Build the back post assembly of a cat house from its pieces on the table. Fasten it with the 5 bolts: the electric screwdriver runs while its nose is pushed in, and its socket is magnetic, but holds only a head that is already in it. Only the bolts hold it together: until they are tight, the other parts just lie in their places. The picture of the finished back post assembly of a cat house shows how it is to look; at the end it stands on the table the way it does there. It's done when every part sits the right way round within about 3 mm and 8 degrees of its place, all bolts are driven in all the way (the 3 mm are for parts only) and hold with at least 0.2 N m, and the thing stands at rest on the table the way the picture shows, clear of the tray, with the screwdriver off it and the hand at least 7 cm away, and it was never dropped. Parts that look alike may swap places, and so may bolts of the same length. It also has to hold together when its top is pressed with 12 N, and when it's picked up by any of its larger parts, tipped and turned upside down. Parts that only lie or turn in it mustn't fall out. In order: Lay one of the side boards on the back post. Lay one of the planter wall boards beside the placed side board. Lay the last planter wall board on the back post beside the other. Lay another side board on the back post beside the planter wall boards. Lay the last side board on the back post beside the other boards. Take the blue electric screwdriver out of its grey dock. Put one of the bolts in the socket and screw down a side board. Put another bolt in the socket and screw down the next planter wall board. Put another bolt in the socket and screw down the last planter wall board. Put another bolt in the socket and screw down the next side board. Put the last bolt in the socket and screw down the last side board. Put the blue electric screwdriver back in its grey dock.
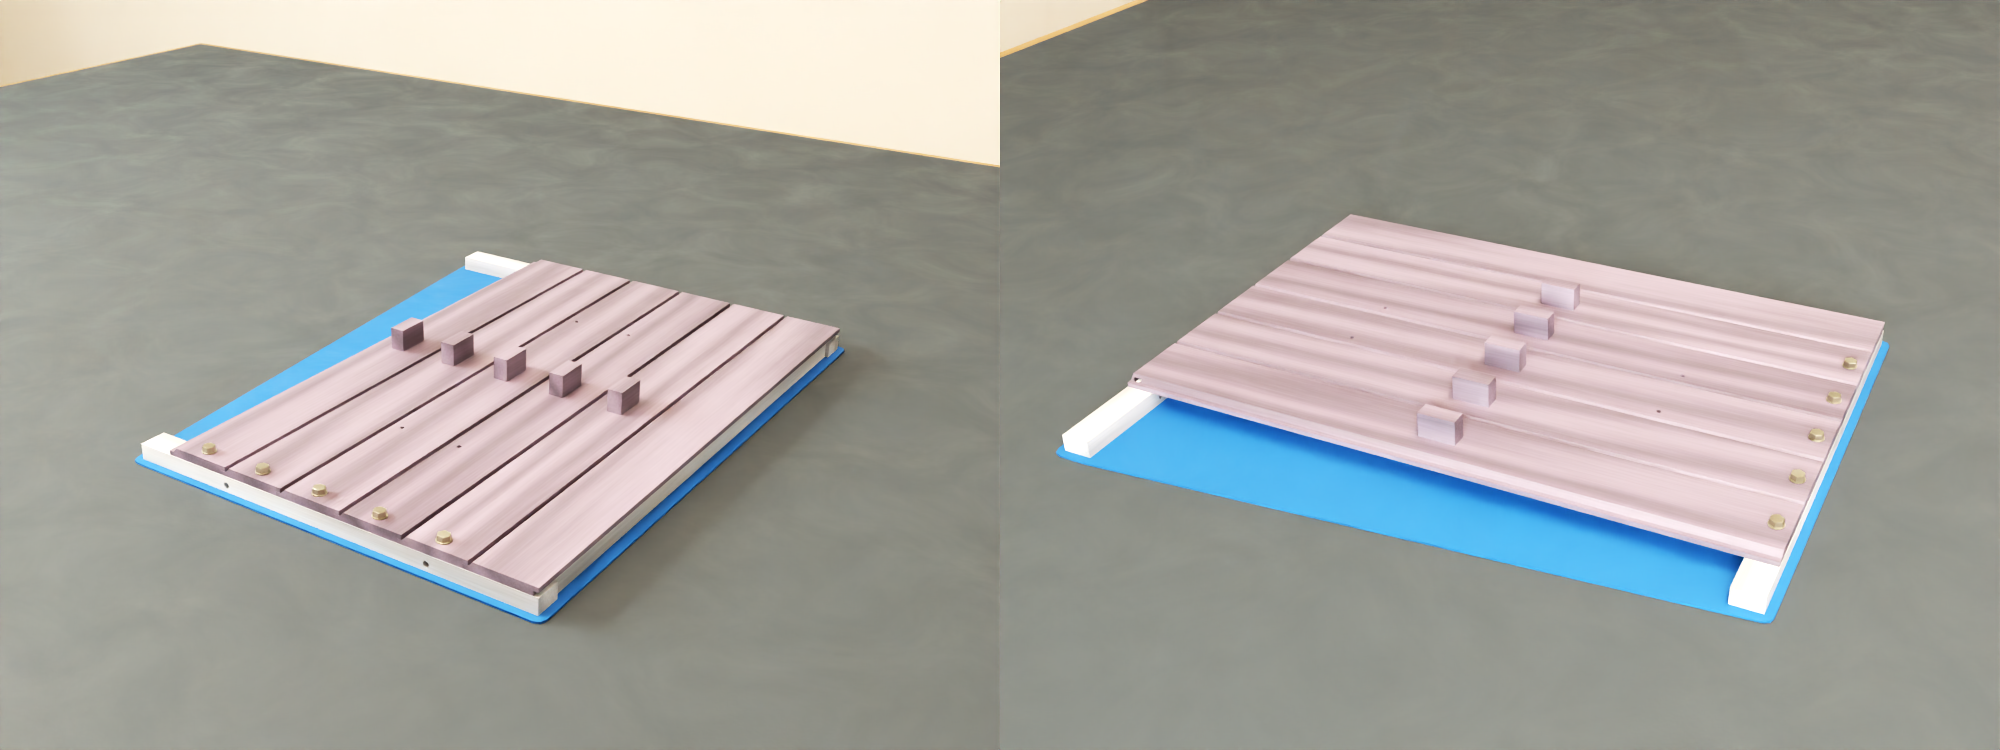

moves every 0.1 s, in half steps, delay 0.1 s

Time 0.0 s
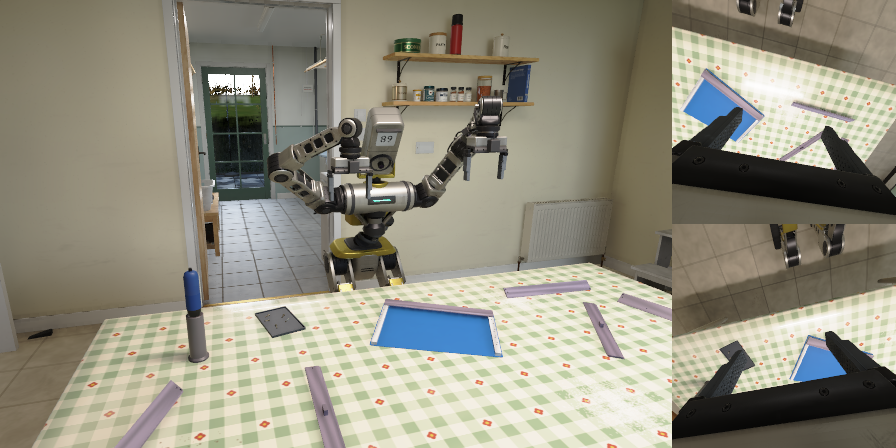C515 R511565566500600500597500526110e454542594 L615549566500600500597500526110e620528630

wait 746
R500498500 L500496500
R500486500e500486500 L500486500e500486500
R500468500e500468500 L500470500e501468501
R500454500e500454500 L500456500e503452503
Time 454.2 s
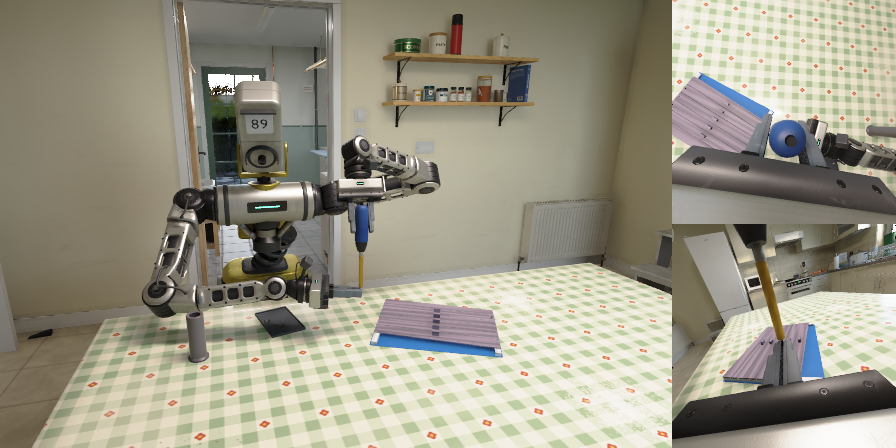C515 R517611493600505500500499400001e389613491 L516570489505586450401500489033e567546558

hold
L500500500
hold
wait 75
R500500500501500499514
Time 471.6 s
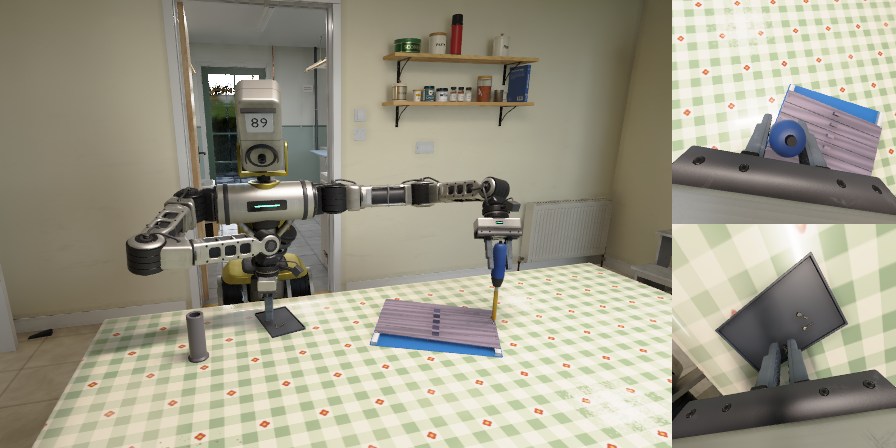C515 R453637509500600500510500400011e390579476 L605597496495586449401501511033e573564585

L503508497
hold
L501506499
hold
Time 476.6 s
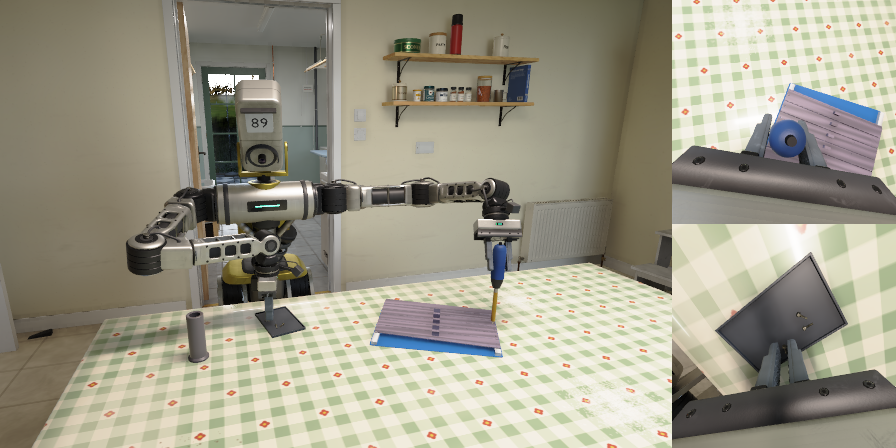C515 R453637509500600500510500400011e390579476 L605598496495586449401500511033e573564585

hold
hold
hold
hold
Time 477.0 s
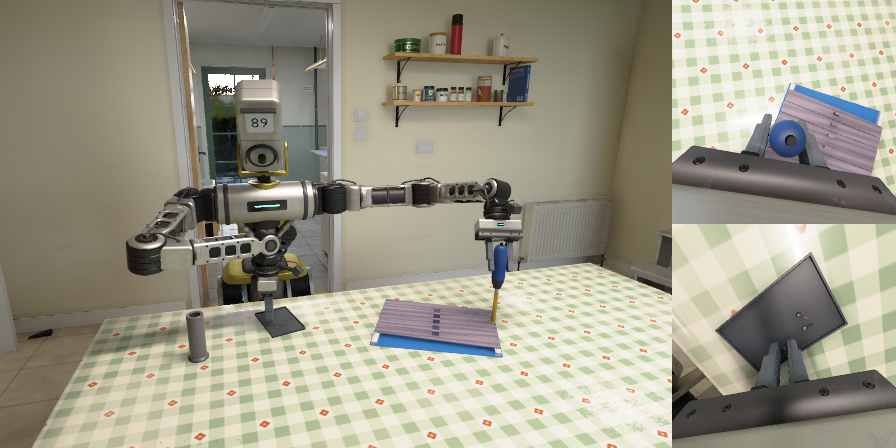C515 R453637509500600500510500400011e390578476 L606598495494586450401500511033e573564584

hold
hold
hold
hold
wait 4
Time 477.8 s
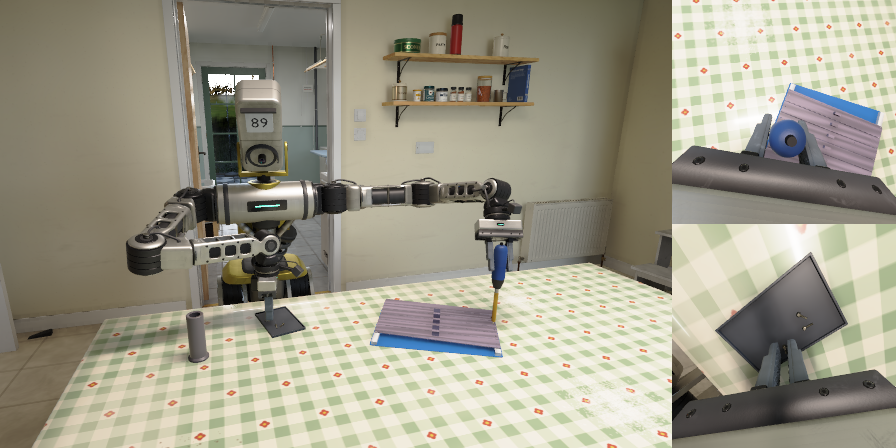C515 R453637509500600500510500400011e390579476 L606598495494586450401500511033e573564584

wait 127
R500502500 L500500500
R500506500 L500504500
R499510501 L500508500
R499510501 L500510500
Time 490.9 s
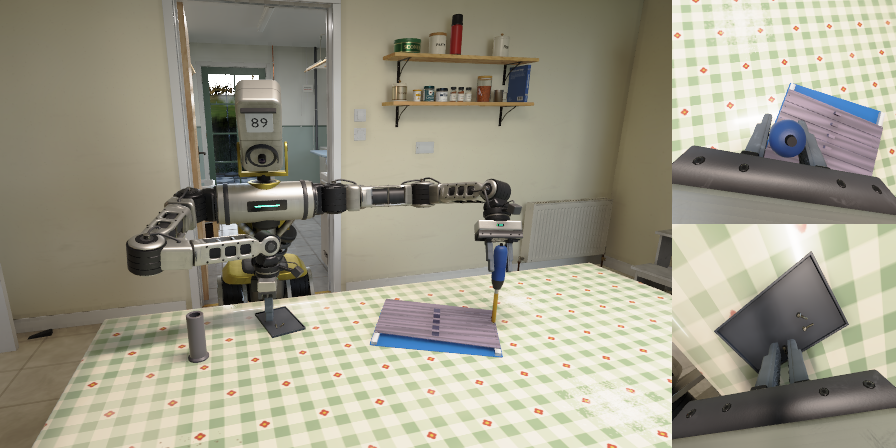C515 R453638509500600500510500400011e390579476 L606598495494586450401500511033e573564585

R500508500500502500488 L500512500
hold
L501512499
hold
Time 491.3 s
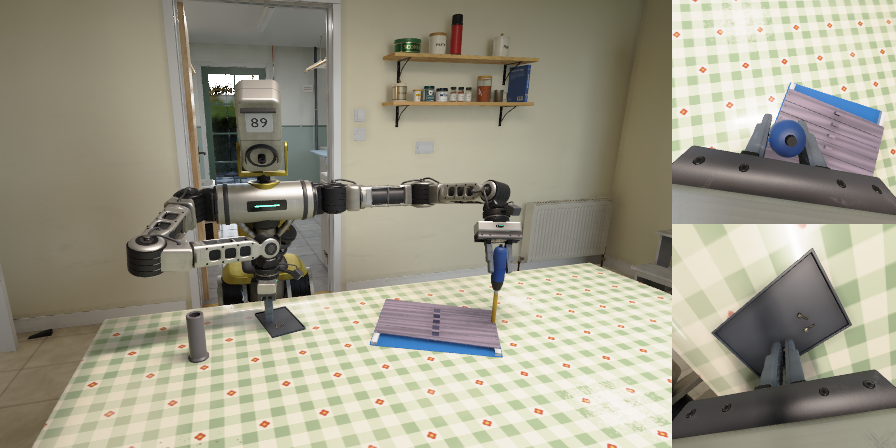C515 R453639510500600500509500400006e390580476 L606599496494586450401500511033e573564585

hold
hold
hold
R504500498
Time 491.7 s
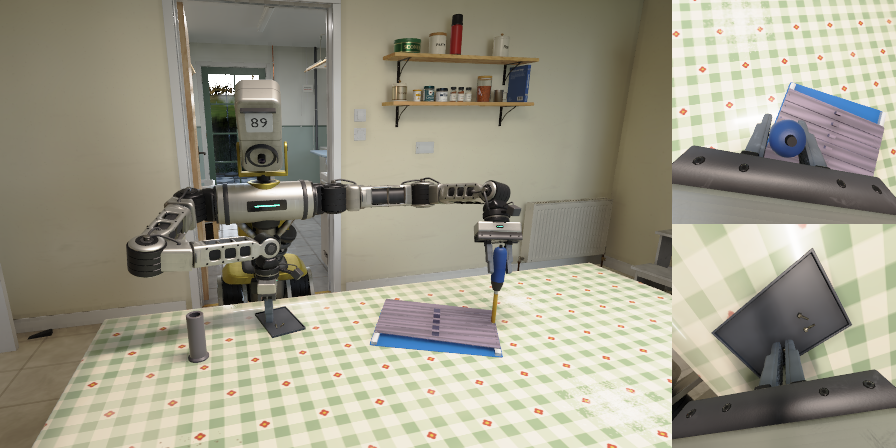C515 R453639510500600500509500400006e390580476 L606599496494586450401500511033e573564585

R508500500
R511500500
R510500501 L501510499
R510500501
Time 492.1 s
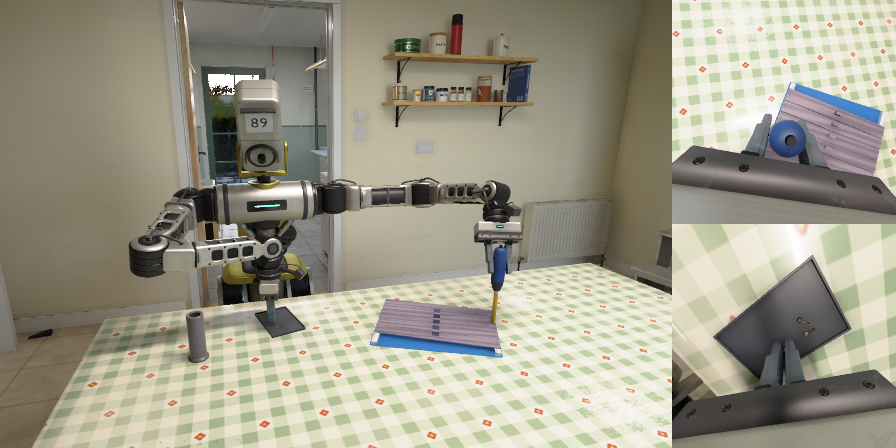C515 R455639510500600500509500400006e391580476 L606599496494586450401500511033e573564585

R510502501 L501510501
R511500500
R510500501 L501510499
R510500501
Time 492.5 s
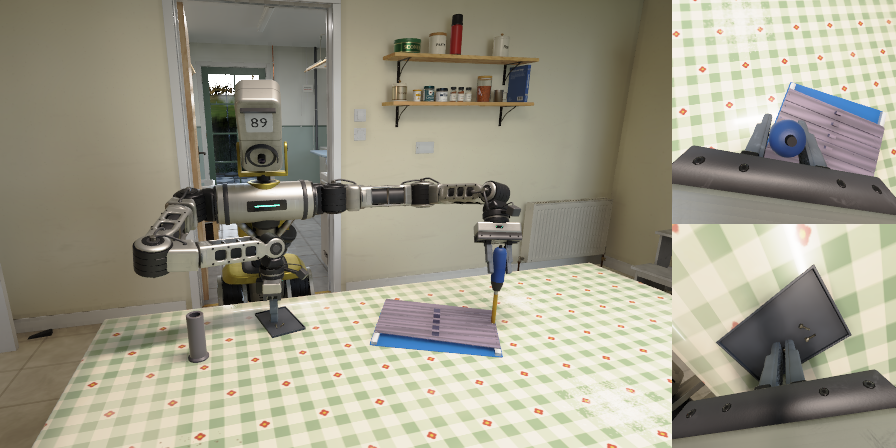C515 R457639510500600500509500400006e393580476 L606600496494586449401500511033e573564585

R510500501500500500515
R506500500500500500505 L501510499
hold
L500510500
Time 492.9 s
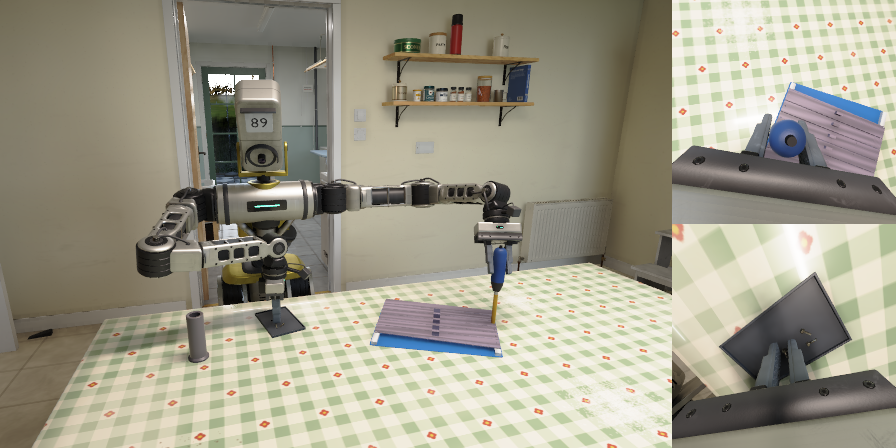C515 R458639510500600500509500400011e395580476 L606600496494586450401500511033e573564585

hold
R501498499
R501494499 L501510499
R499492499
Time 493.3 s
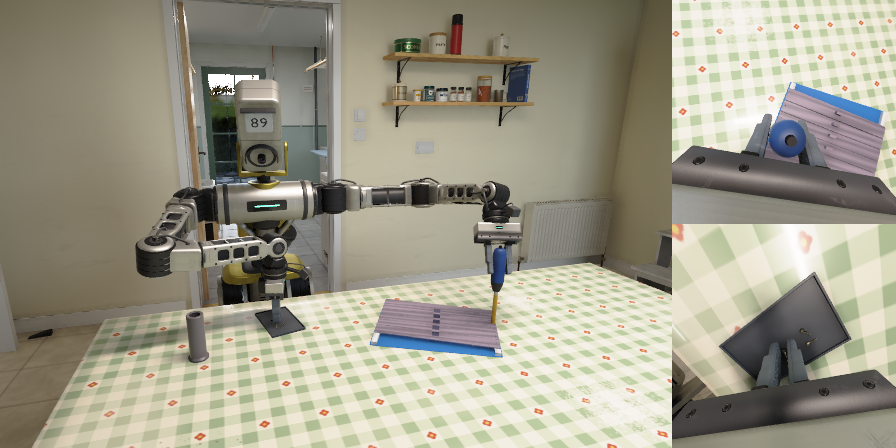C515 R458639510500600500509500400011e395580476 L605600496494586449401500511033e573564585

R493494499 L501510499
R490496499
R492498500
R492498500 L501510499
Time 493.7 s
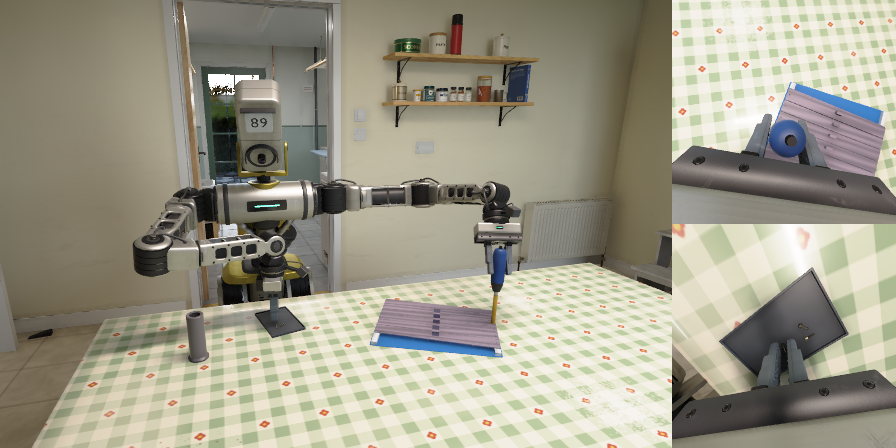C515 R457638510500600500509500400011e393579476 L605600496494586450401500511033e573564585

R490498499
R490498499
R491500497
R496500499
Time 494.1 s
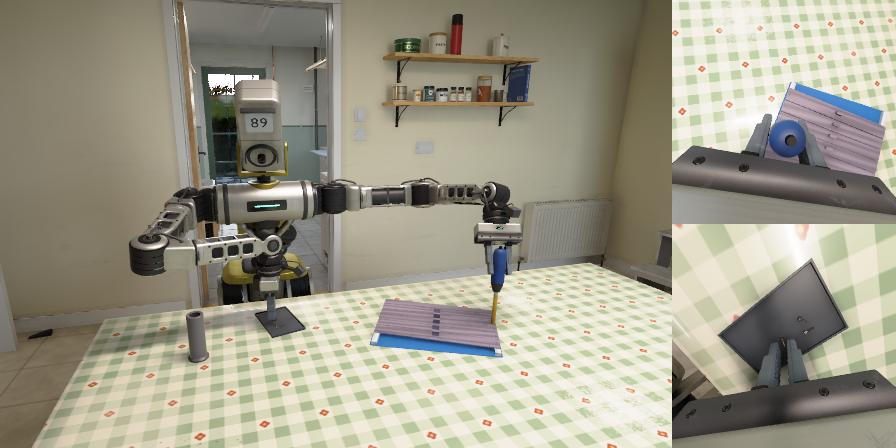C515 R455637510500600500509500400011e391579476 L606600496494586450401500511033e573564585

hold
R500500500
hold
hold
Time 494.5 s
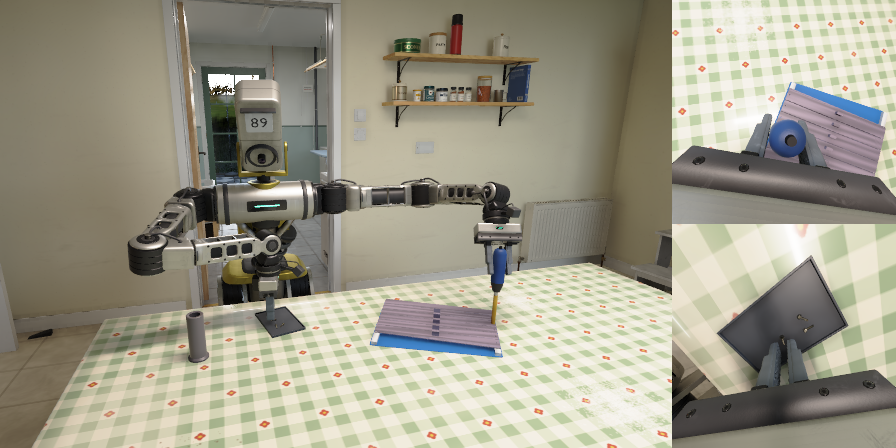C515 R454637510500600500509500400011e391579476 L606600495494586450401500511033e573564585

hold
hold
hold
hold
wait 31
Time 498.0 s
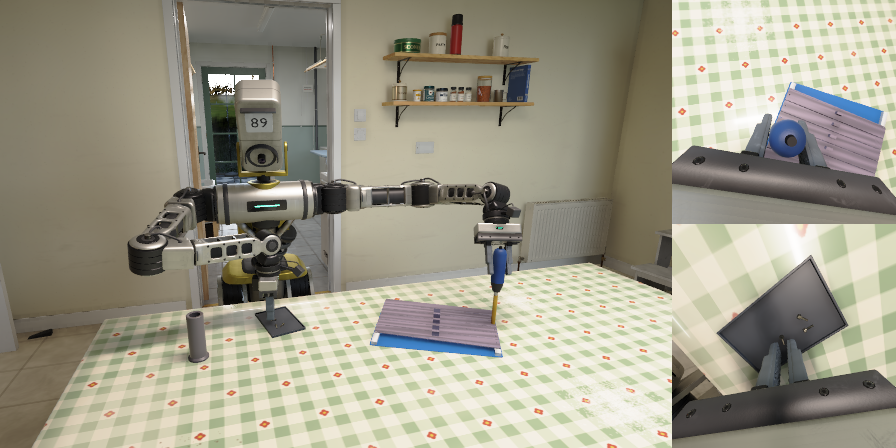C515 R454637510500600500509500400011e391579476 L606600495494586450401500511033e573564585

hold
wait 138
R500504500500496500500 L503506500499498499500
R497508500500492500500 L503500500499492499500
R496512499 L501498499
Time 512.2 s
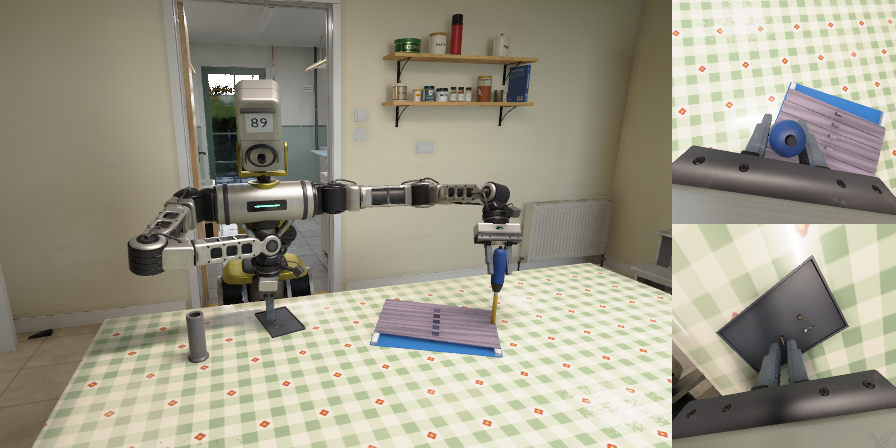C515 R454638510500600499511499401011e391579476 L606600496495586449400500510033e573564585

R499510499 L501498499501496499500
R500508500500498500500 L501498499
R500504500500498500489 L500494500
R499502501 L500492500
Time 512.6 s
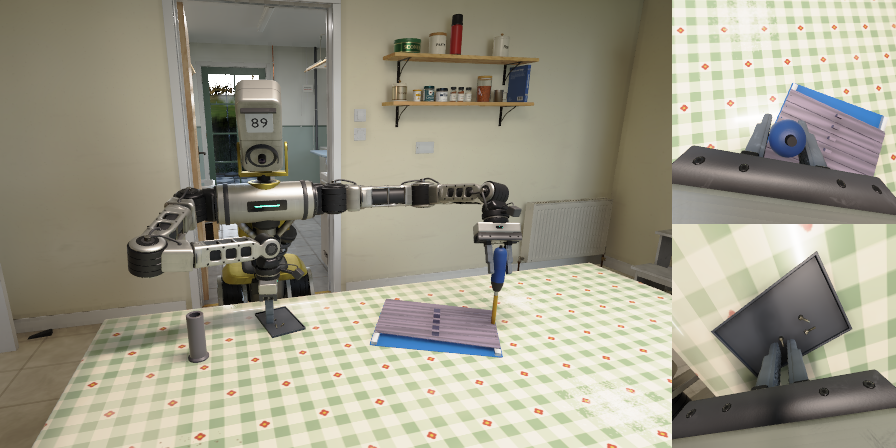C515 R454640510500600500513500401009e390580476 L606600495497586450400500507033e573564585

R500502500 L500488500
hold
hold
hold
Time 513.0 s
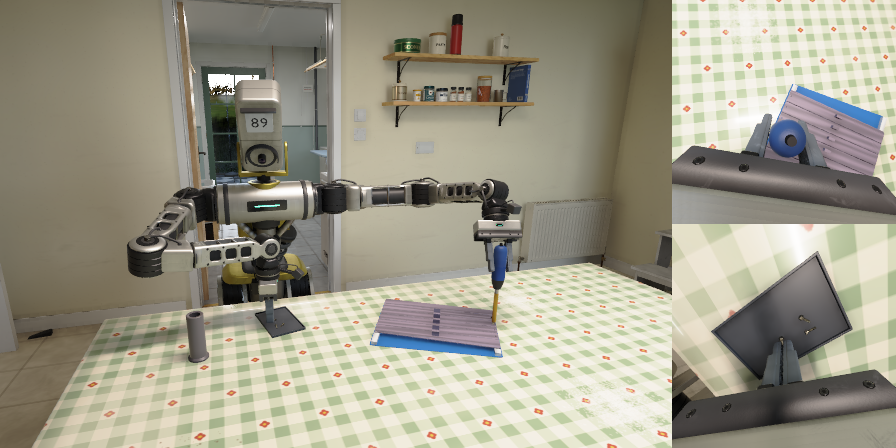C515 R454640510500600500513500401001e390580476 L606598495497586449400500507033e573564585

hold
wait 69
R500496500 L500490500
R500482500 L499476501
R510462498503498494500 L484462499499504501500
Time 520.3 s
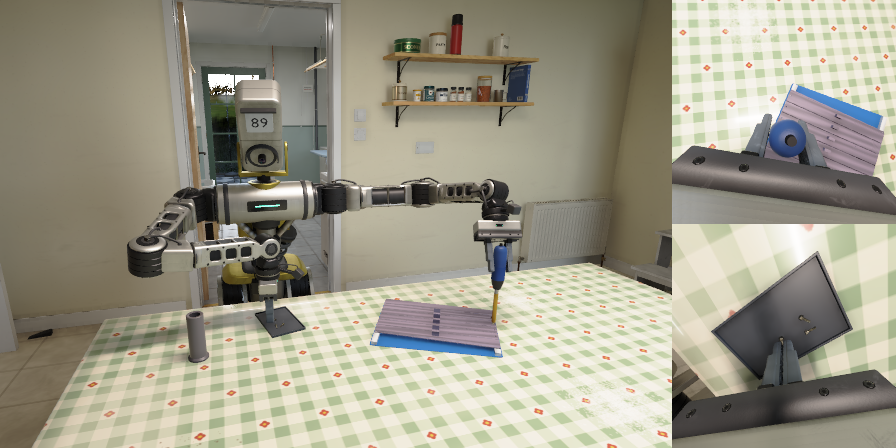C515 R454640510500600500513500401001e390580476 L606598495497586450400500507033e573564585

R531440493509492481500 L459450497499508501500
R558432486519486468500 L432446494500512500500
R580438479526480455500 L411450493500516500500
R596448477531476447500 L398456492500520500500
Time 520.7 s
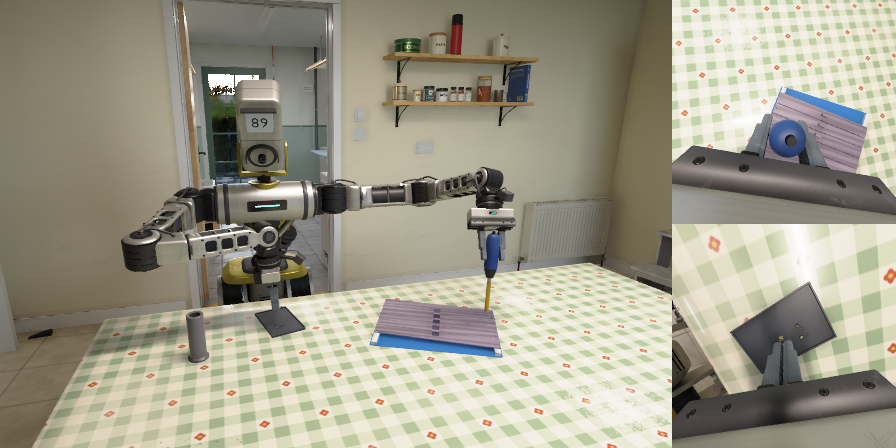C515 R462627508516598510521506402001e386577476 L595587494493586450401500513033e573563586

R603452476534474441500 L394460493500520500500
R604454474534472438500 L395462495500520500500
R605460470533472435500 L395462495500520500500
R605466470535474434500 L394462496501520501500
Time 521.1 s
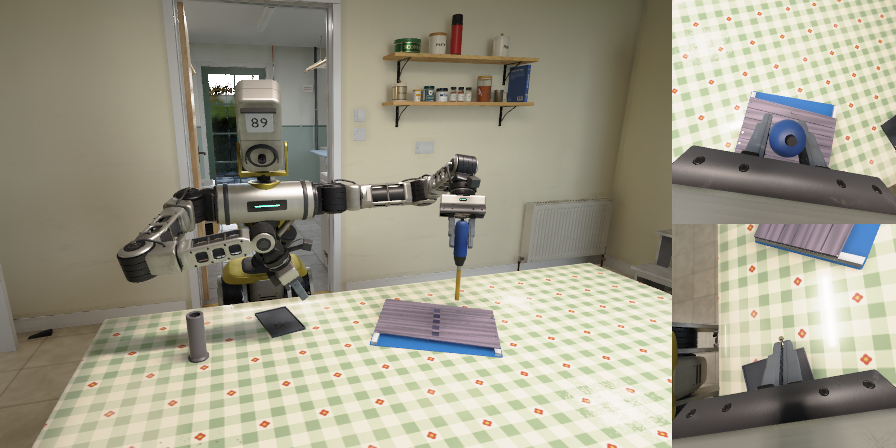C515 R481618503546582535542515410001e385585478 L576580493487586451403501526033e573562586

R604476471536474435500 L394462496500520503500
R594484473534474438500 L399464496499520501500e499484475
R580492476528476447500 L411468496500518500500
R569494480524480454500 L418468494500516500500
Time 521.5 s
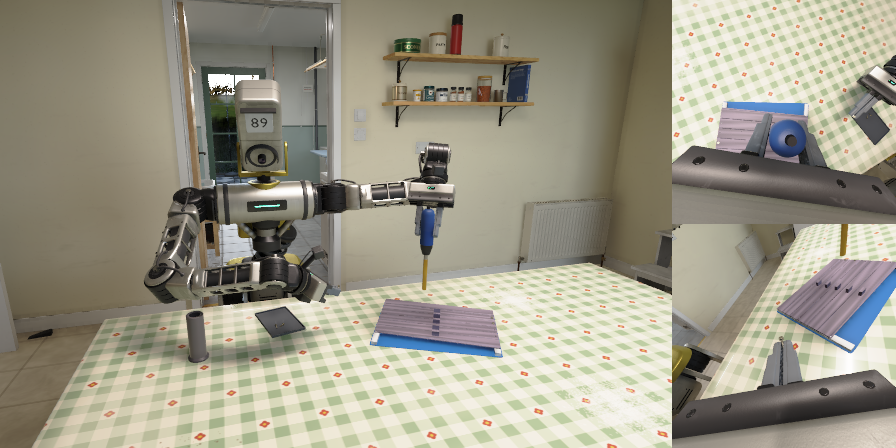C515 R503612497565542563565512425001e399600484 L553572492480586453408500539033e573560581

R555496486520484464500 L411468493500516500500
R538496492515490476500 L399466493500518500500
R520496497508494486500 L395462492500520500500
L399462490499518501500
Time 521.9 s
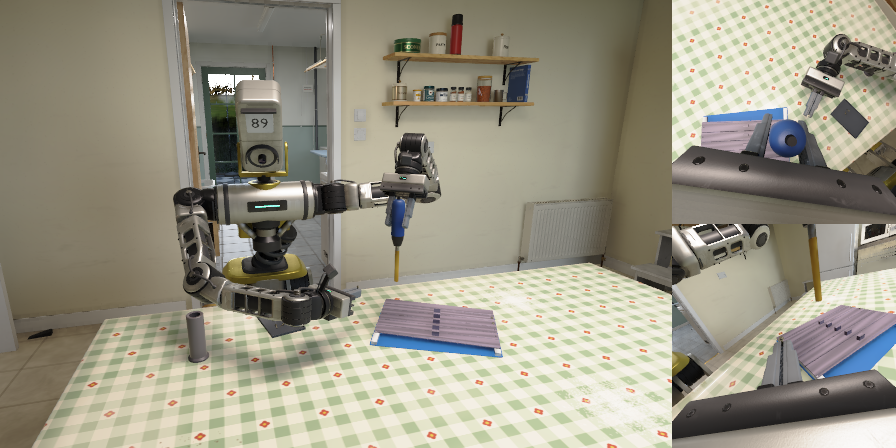C515 R515610493565513575576503435001e418602491 L534566491475586456414500551033e572556571

L413482493499516501500e487474455
L432504496500512500500
L462520500500508500500
L487528499
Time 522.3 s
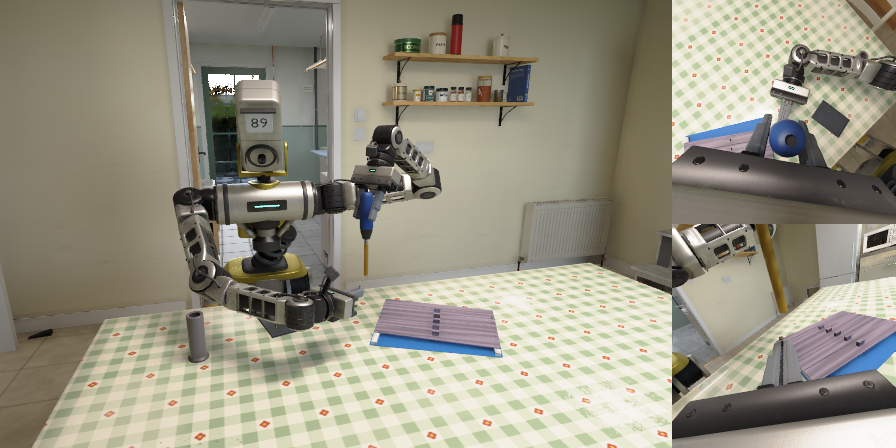C515 R515610493564511576576502435001e420602491 L515562490470586459420501560033e570551561

L501520501
hold
R500500500
L500498500
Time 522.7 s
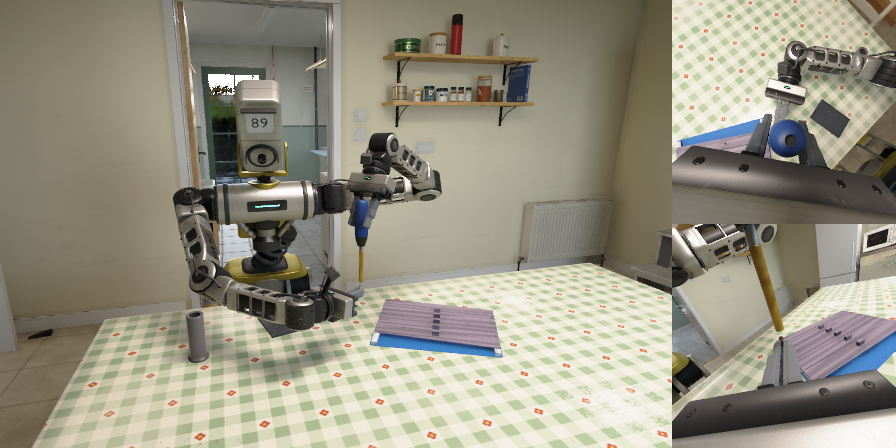C515 R515610493564511576576502435001e420602491 L514566490469586460421500562033e570552562

hold
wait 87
L500500500500502500500
L497504500500506500500
L496508499500508500500
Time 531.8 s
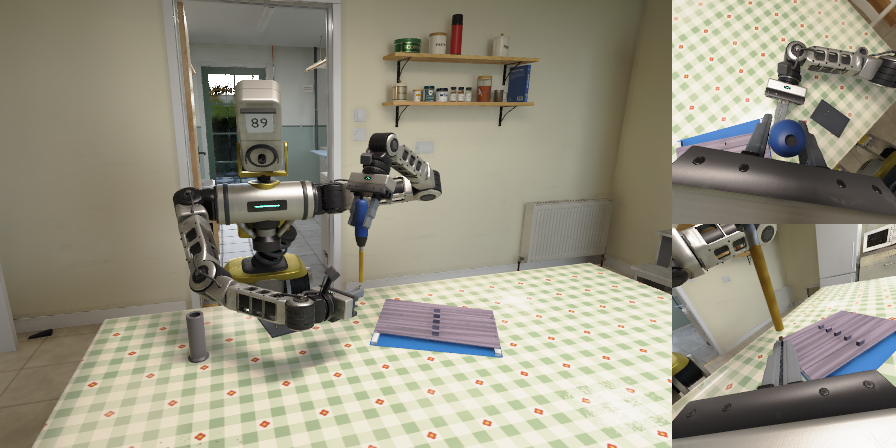C515 R515610493564511576576502435001e421602491 L514566490469586460422501562033e570553562

L499508499
L499508499
L500506500
hold
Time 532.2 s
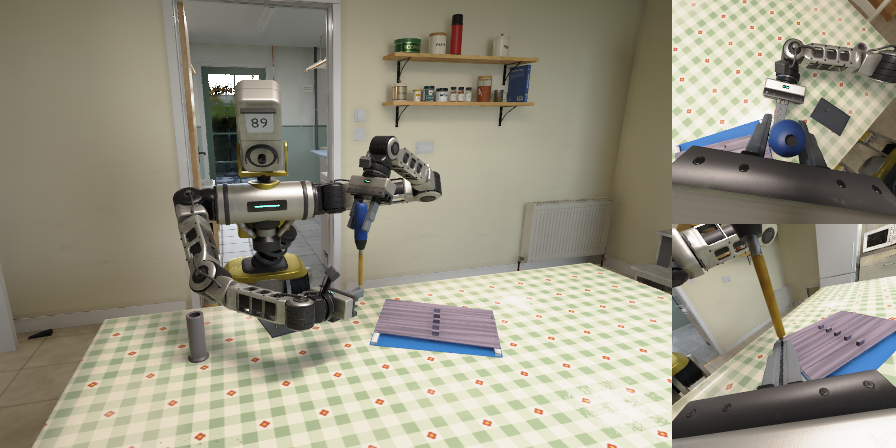C515 R515610493564511576576502435001e421602491 L513569489468586461424501565033e570554562

L500500500
R500498500 L500500500
L501500501
L502500504
L497500506500502500500
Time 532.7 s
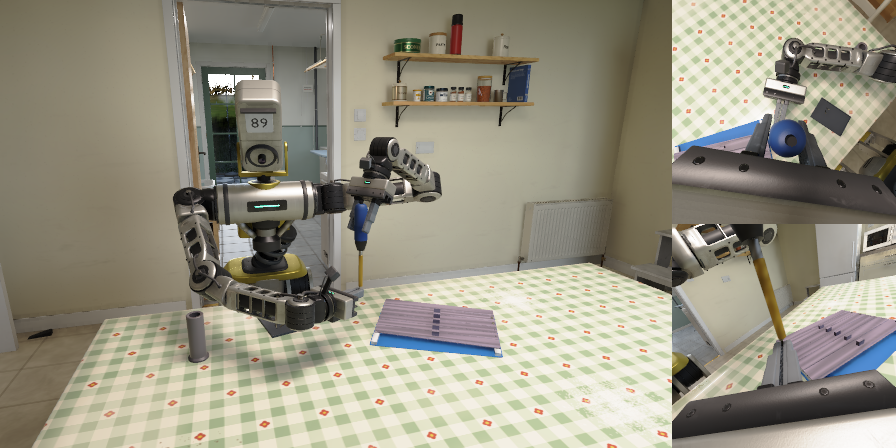C515 R516610493564511576576502435001e421602491 L513569489468586461424501565033e570554562

L496502502
L496502496500502500500
L498500496501504501500
L503500497
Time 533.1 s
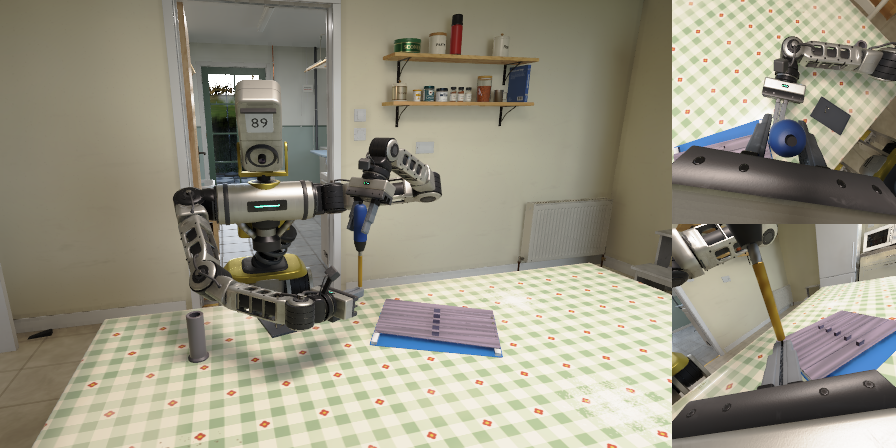C515 R515610492564511576576502435001e420602491 L513569489467587462425500566033e570554561

L504500501499508501500
L500498503499514501500
L497498503499516499500
L496500502499516499500
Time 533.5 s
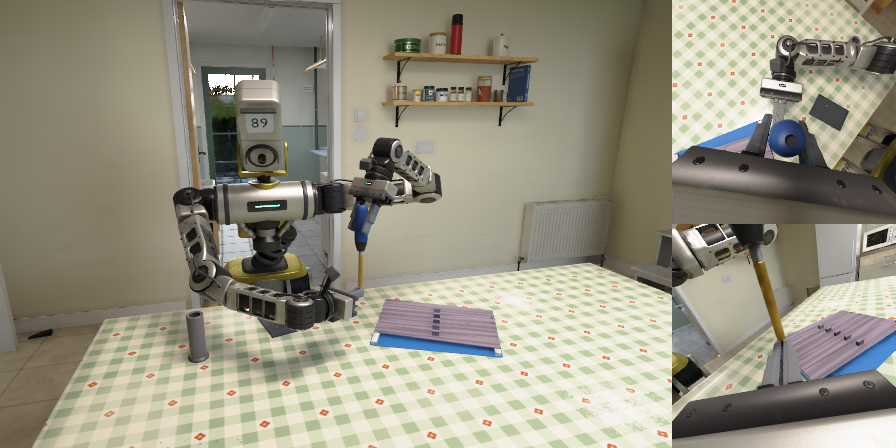C515 R516610493564511576576502435001e420602491 L513569490463586465431500572033e570554561

L499500501500514500500
L499498501500514500500
L499498501500512500500
hold
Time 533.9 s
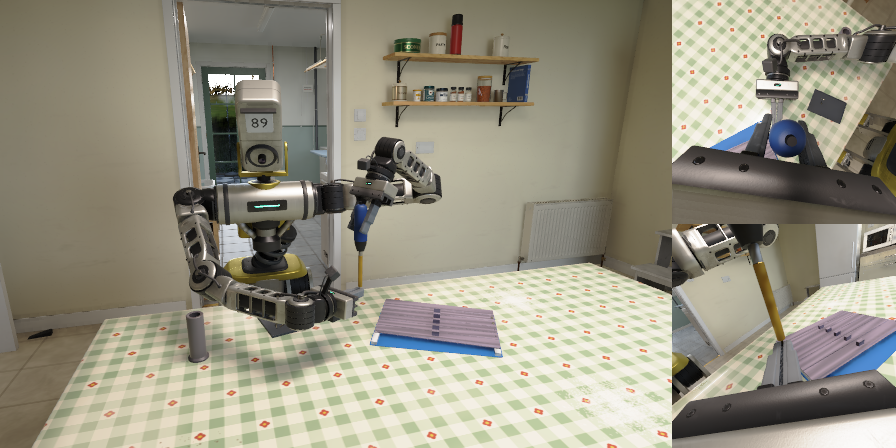C515 R516610493564511576576502435001e420602491 L512569490461586469438500578033e570555560

hold
hold
hold
hold
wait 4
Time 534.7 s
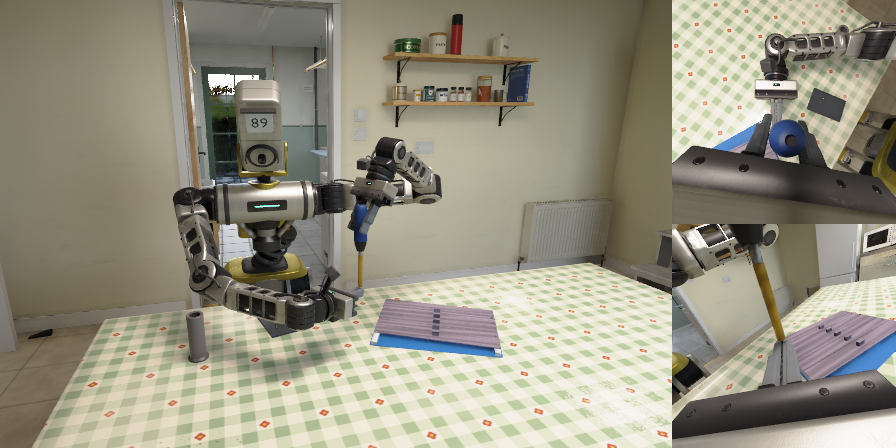C515 R516610493564511576576502435001e421602491 L512569490460586469439500579033e570555560

L500498500499500501500
hold
hold
hold
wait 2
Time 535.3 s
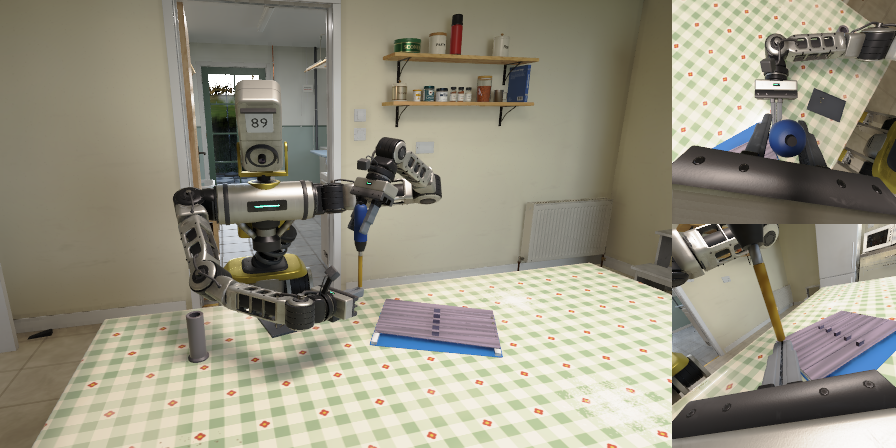C515 R515610492564511576576502435001e420602491 L513569490460586469439500579033e570555560

hold
hold
hold
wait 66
R500502500500500500514
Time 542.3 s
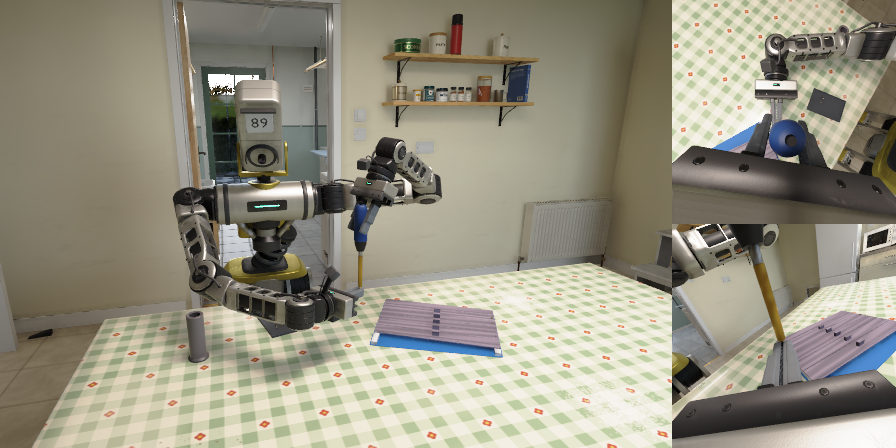C515 R515610492564511576576502435001e421602491 L513569490460586469439500579033e570555560

R500502500500500500510
hold
hold
hold
hold
